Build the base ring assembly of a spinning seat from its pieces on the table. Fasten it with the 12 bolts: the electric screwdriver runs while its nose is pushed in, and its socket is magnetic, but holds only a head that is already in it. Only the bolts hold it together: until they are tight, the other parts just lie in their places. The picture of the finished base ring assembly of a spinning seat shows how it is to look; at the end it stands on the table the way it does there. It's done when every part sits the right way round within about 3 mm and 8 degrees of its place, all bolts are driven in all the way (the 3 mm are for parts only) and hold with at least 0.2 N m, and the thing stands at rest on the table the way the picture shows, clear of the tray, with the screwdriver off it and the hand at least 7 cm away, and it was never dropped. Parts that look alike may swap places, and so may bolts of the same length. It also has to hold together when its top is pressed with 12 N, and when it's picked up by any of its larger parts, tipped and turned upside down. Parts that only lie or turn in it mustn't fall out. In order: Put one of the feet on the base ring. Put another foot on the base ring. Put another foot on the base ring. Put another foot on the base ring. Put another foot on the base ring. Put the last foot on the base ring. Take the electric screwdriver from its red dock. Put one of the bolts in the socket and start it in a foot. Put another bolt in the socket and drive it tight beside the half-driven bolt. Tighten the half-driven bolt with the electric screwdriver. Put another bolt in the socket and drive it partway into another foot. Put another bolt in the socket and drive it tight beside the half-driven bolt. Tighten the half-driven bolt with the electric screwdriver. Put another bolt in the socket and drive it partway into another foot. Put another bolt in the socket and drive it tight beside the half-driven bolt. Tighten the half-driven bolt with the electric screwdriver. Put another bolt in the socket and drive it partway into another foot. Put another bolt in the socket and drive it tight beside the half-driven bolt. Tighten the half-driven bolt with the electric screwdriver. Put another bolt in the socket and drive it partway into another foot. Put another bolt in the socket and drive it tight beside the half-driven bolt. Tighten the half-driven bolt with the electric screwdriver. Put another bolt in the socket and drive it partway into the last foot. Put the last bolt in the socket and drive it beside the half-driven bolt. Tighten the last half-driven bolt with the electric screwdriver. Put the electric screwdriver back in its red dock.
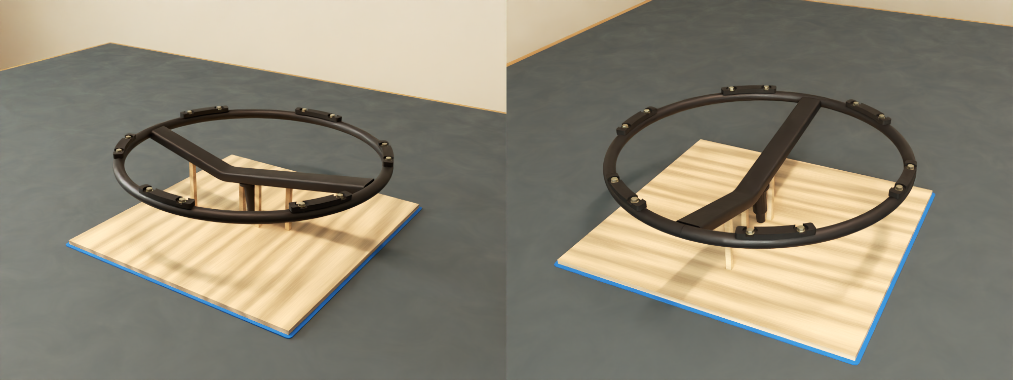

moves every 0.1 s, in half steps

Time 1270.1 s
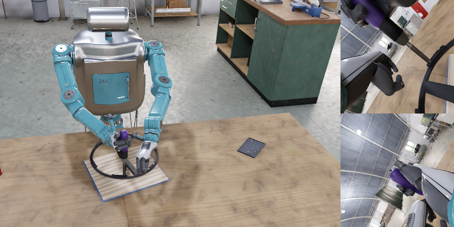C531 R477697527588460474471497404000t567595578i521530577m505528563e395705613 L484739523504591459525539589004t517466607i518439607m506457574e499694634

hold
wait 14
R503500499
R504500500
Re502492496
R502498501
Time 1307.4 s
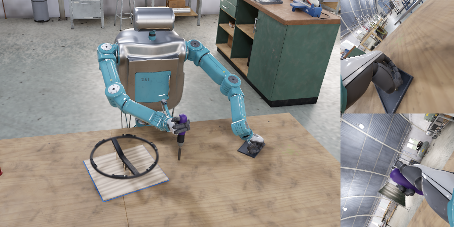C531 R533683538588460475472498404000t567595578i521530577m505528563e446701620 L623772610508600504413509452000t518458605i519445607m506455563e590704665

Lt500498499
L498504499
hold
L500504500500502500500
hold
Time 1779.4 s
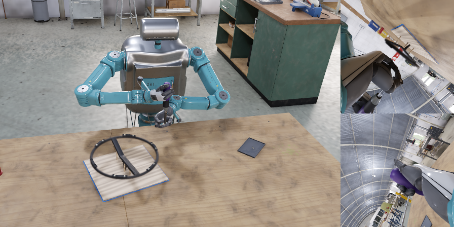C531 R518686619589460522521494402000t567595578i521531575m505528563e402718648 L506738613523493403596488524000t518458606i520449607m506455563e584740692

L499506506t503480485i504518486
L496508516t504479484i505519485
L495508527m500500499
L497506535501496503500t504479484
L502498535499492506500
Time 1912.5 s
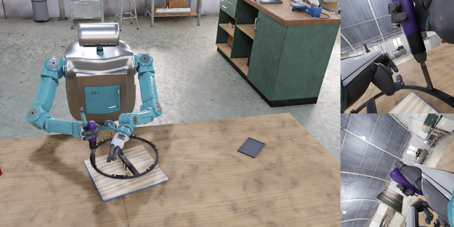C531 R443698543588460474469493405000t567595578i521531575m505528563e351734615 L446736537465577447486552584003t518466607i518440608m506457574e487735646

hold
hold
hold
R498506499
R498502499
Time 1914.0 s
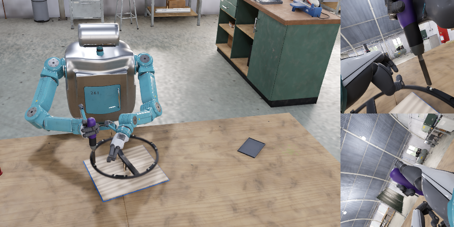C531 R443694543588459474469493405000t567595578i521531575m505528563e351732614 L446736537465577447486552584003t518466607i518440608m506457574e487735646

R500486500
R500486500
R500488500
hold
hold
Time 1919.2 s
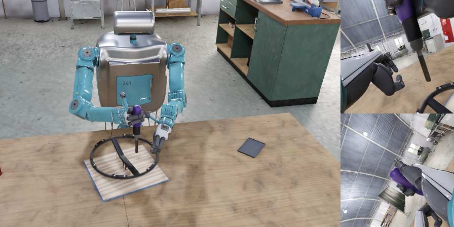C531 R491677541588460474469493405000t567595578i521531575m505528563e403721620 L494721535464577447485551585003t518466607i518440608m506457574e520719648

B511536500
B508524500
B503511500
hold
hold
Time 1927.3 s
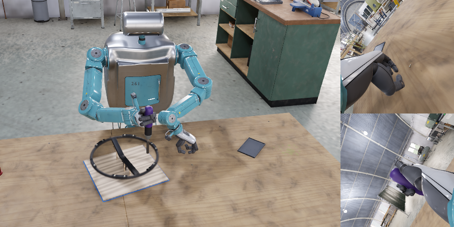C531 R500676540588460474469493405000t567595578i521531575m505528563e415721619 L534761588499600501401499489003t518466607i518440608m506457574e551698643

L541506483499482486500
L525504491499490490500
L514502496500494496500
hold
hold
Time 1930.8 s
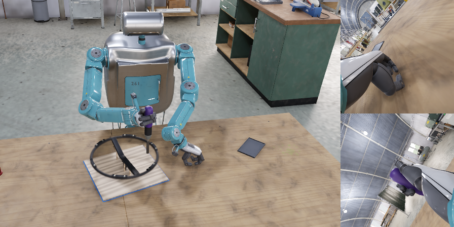C531 R500677540588460474469493405000t567595578i521531575m505528563e415721620 L541772581505600501402505480003t518466607i518440608m506457574e535704642

hold
hold
hold
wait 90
L500502500
hold
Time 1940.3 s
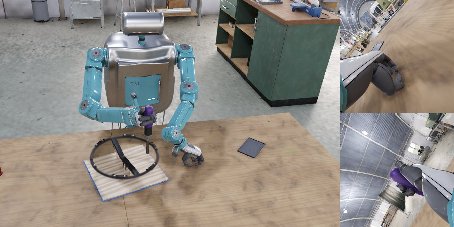C531 R500677540588460474469493405000t567595578i521531575m505528563e415721620 L541773580505600500402505480003t518466607i518440608m506457574e534704642

L500502500
L500502500t500499500
Lt500496499i500503499m500500499
Lt500495498m500500497
Li500503498
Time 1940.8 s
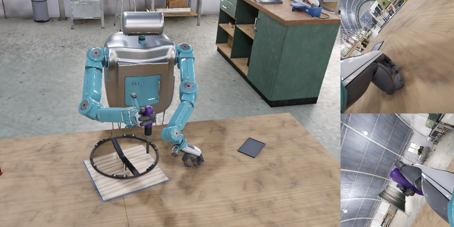C531 R500677540588460474469493405000t567595578i521531575m505528563e415721620 L541773580505600500402505480000t518463606i518441607m506457572e534705642

L499502502i500502499m500500497
Li500502499m500500497
Lm500500497
Lt500499500m500500497
Li500501500m500500497
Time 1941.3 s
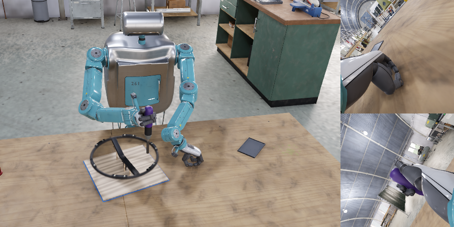C531 R500677540588460474469493405000t567595578i521531575m505528563e415721620 L541773581505600500402505480000t518461604i519444606m506457568e534705642

L500502500t500498500i500502500m500500497
Lt500499500
L500502500t500498500m500499498
Li500501500
L502504501
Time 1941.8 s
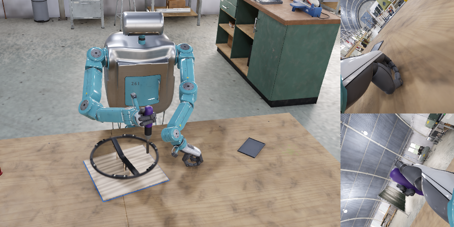C531 R500677540588460474469493405000t567595578i521531575m505528563e415721620 L541773581505600500402505480000t518459604i519445606m506456564e533705642

Li500502500m500499499
Lt500498500
hold
L500502500
hold
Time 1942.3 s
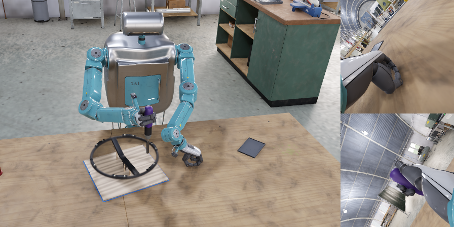C531 R500677540588460474469493405000t567595578i521531575m505528563e415721620 L541773580505600500402505480000t518459605i519446606m506455563e533705642

Li500502499
hold
Lm500500501
Lm500501502
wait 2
Le488552518
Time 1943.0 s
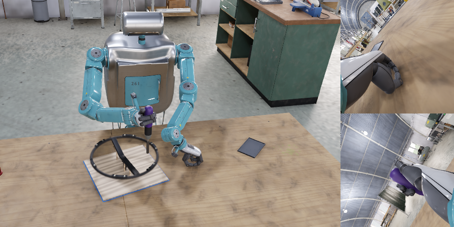C531 R500677540588460474469493405000t567595578i521531575m505528563e415721620 L541773580505600500402505481000t518459605i519446607m506456565e533705642

hold
L508492507501496498500
L508478507e520504502
L502468501m500500501
L502464501e525480495
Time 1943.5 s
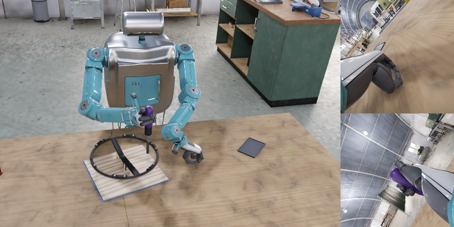C531 R500677540588460474469493405000t567595578i521531575m505528563e415721619 L541769581506600500402506480000t518459605i519446607m506456565e535710644

L500468500
L502476501
L497488501
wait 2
L500500500
hold
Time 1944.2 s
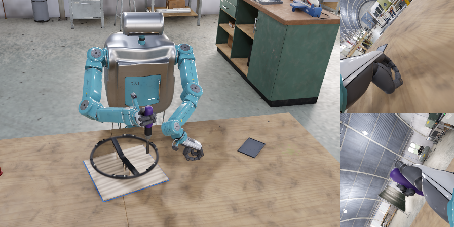C531 R500677540588460474469493405000t567595578i521531575m505528563e415721620 L541764581506600500402506480000t518459605i519446607m506456566e538707643

hold
hold
L504498497500502500500
L515492490500510496500
L537480477501522489500
L562462461500538484500e538496505
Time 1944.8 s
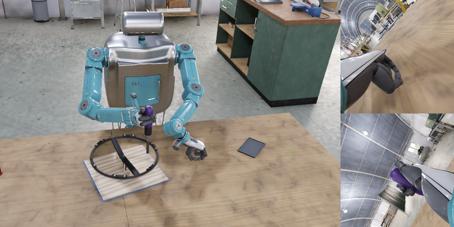C531 R500677540588460474469493405000t567595578i521531575m505528563e415721620 L547761577511599500401511491000t518459605i519446607m506456566e539706643

L586440451498550478500e564500512
L599424451494554477500e586500522
L604408459493552476500e597498530
L605396470490548476500e599496540
L603388483488542480500e595494547
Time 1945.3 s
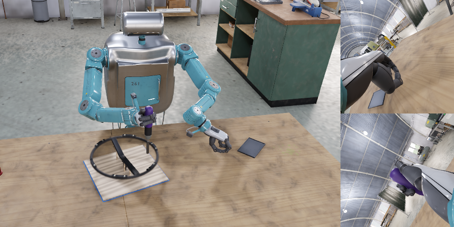C531 R500677540588460474469493405000t567595578i521531575m505528563e415721619 L574738566529595486412532534000t518459605i519446607m506456566e561706650

L595388492487536482500e583492547
L580402503490528485500t500498499i500503499m500499499e567492541
L556428505492518489500m500499498
L529460505
L510486503t500497499
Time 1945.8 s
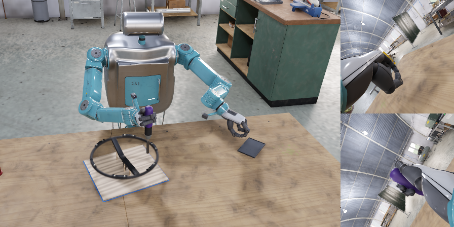C531 R500677540588460474469493405000t567595578i521531575m505528563e415721619 L589718566534590475423542547000t518459605i519446607m506455564e576703659

L502498501498500499500m500500499
L500500500
hold
Li501503498
hold
L498502499502502501500
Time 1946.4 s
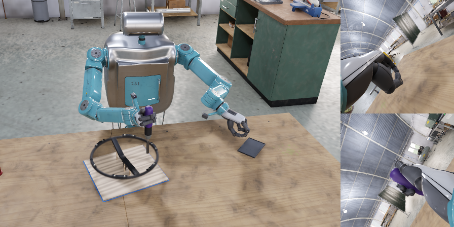C531 R500677540588460474469493405000t567595578i521531575m505528563e415721619 L589718566535590474423543547000t518459606i519446607m506455563e576703659

L491510500505508498500e496512503
L482520499510516494500
L470532500515526490500e495530509
L459540500522536485500e493540512
L446548503528546479500e491544513
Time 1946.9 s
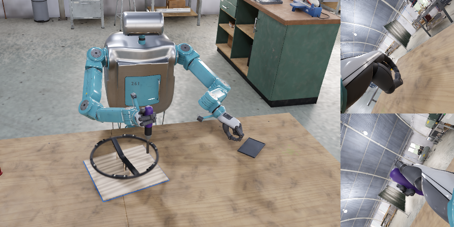C531 R500677540588460474469493405000t567595578i521531575m505528563e415721620 L583725566536590478436541565000t518459606i519446607m506455563e575709660

L438552505531552469500e490544515
L433552509534556459500e485544515
L428550516535558448500e482546516
L421548521533560436500e481550519
L413544526528564424500e479554525
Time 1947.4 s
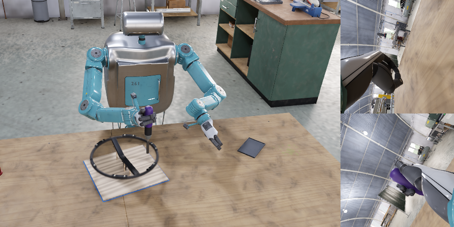C531 R500677540588460474469493405000t567595578i521531575m505528563e415721620 L566738569562576480495530595000t518459606i519446607m506455563e571721665

L409538533521564416500e479558534
L405530542512562411500e480562546
L399522548503558415500e479566555
L402510551493552428500e481562560
L412502553489542444500e484552559
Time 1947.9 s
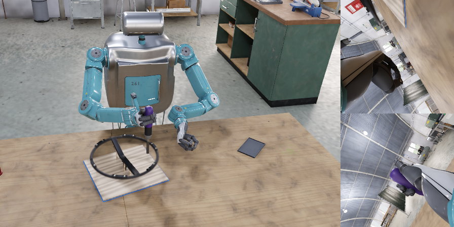C531 R500677540588460474469493405000t567595578i521531575m505528563e415721620 L541743579580521444557500582000t518459605i519446607m506455563e565738677

L428494550489534458500e485542553
L444492540491524470500e485532544
L461492529493516480500e487522532
L477494517497508489500t501497499
hold
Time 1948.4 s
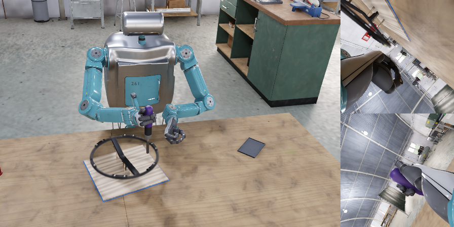C531 R500677540588460474469493405000t567595578i521531575m505528563e415721620 L526740588569497428571488569000t518458606i519446607m506455563e562745687

L500500500498500499500
hold
hold
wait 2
R502498501
R509496505500498500500
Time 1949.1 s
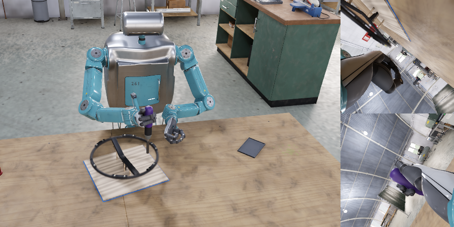C531 R500677540588460474469493405000t567595578i521531575m505528563e415721620 L526740588569496428571488569000t518458606i519446607m506455563e562745687

R525490516500494500500e504488493
R544484528501490503500e505476487
R563478543501486503500e510466482
R582476558500482500500e518456480
R600476577500478500500e525448479
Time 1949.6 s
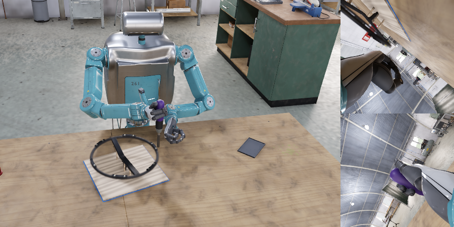C531 R513672550590459483479493402000t567595578i521531575m505528563e418715617 L526740588569496428571488569000t518458606i519446607m506455563e562745687

R608478590501474503500e530440478
R609486602501472503500e536434481
R601496607501472503500e538432484
R591506606501472503500e540432490
R576518596501474503500e538436493
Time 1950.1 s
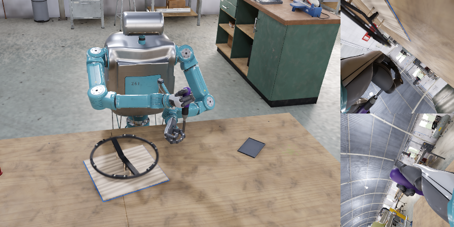C531 R540670578591459506504494400000t567595578i521531575m505528563e428699613 L526740588569496428571488569000t518458606i519446607m506455563e562745687

R558526582501478503500e536440497
R541530568501482503500e531446501
R527528551499486502500e526452503
R517524536499490502500e521460502
R508520523501492503500e515470501
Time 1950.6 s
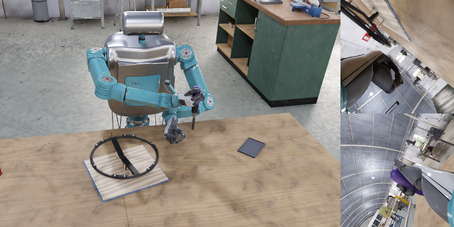C531 R550678595589459519519494402000t567595578i521531575m505528563e435687613 L526740588569496428571488569000t518458606i519446607m506455563e562745687

R506512515e510480503
hold
hold
hold
hold
R499498502
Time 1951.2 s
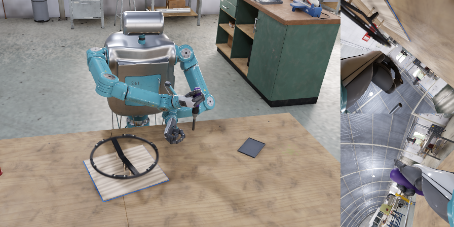C531 R551680597589460521521494402000t567595578i521531575m505528563e437684614 L526740588569496428571488569000t518458606i519446607m506455563e562745687

hold
hold
R497500501498500499500
R495502502
R489508503e493500496
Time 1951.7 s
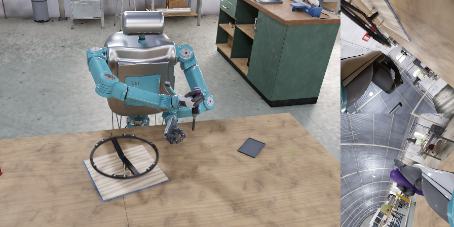C531 R550680597589459521521494402000t567595578i521531575m505528563e436685613 L526740588569496428571488569000t518458606i519446607m506455563e562745687

R488514505
R488514505
R491512504
R494506503499498502500
R497502501
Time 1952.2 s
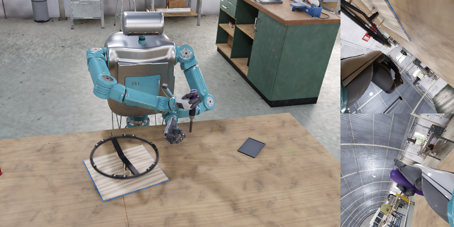C531 R547683598589459522521494402000t567595578i521531575m505528563e434686613 L526740588569496428571488569000t518458606i519446607m506455563e562745687

hold
hold
Lt501497498
hold
hold
hold
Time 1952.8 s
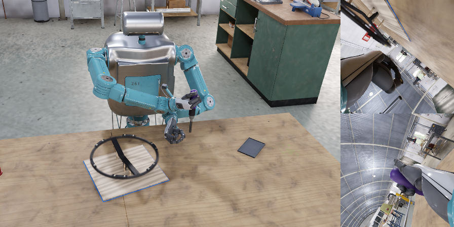C531 R547683598589460522521494403000t567595578i521531575m505528563e434686613 L526740588569496428571488569000t519458606i519446607m506455563e562745687

Lt500497498i500503499
hold
hold
hold
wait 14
R496498498
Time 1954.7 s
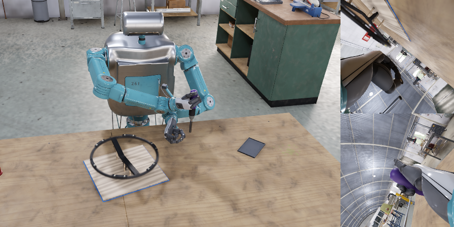C531 R547683598589460522521494403000t567595578i521531575m505528563e434686613 L526740588569496428571488569000t518459606i519446607m506455563e562745687

R482498490e484494496
R467502482
R456510476e462498491
R456518476
R472518485
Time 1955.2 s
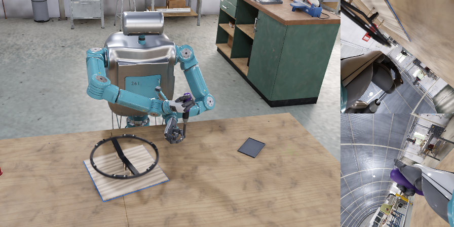C531 R539685593589460522521494403000t567595578i521531575m505528563e426686611 L526740588569496428571488569000t518459606i519446607m506455563e562745687

R487518495
hold
hold
hold
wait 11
R500500500
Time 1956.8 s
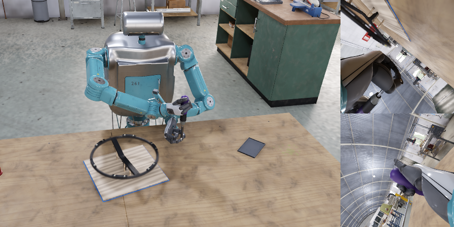C531 R537688593589460522522494403000t567595578i521531575m505528563e425688611 L526740588569496428571488569000t518459606i519446607m506455563e562745687

R498502499
R498508499
R500512500e504504500
R502514501
R504516500
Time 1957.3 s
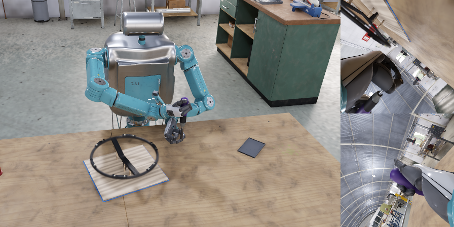C531 R537690593589460522521493403000t567595578i521531575m505528563e425689611 L527740588569497428571488569000t519459606i519446607m506455563e562745687

R504516502
R504516502
R501508503 L498492499
R497498501
R496490500 Lt499496498
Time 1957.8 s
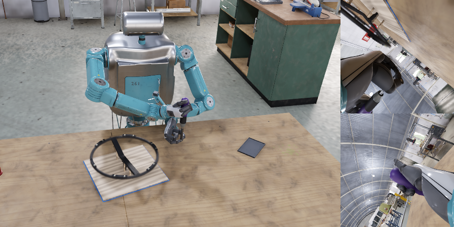C531 R538691593589461522521493403000t567595578i521531575m505528563e425689611 L526740588569496428571488569000t519459606i519446607m506455563e562745687

R496488500e500492500
R497488501 L502498501502500501500
R500486500
R500486500 Lt499497498
R498486499
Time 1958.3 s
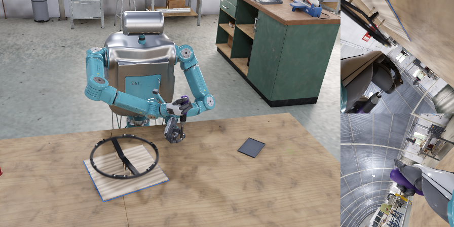C531 R537688593589460522522494403000t567595578i521531575m505528563e425688611 L526740587569497428571488569000t518459606i519446608m506455563e562745687

R497490501
hold
R502496501
hold
hold
hold
